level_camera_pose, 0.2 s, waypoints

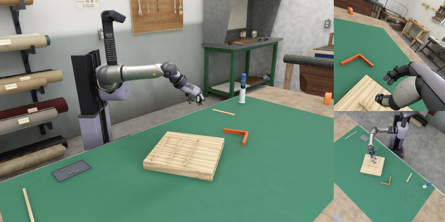R 109 401 1117, 9 94 34, 95 2 -32, 30, tips 13 18 105, 20 60 106, 6 61 105, -9 34 55. Base. Camera 654, -2 37 93, 100 4 0
R527600529509594534595502468030t500500500i500500500m500500500r500500500 B500500500

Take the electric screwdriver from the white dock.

R531597547507582558598507479038t500494500i500506500m500505500
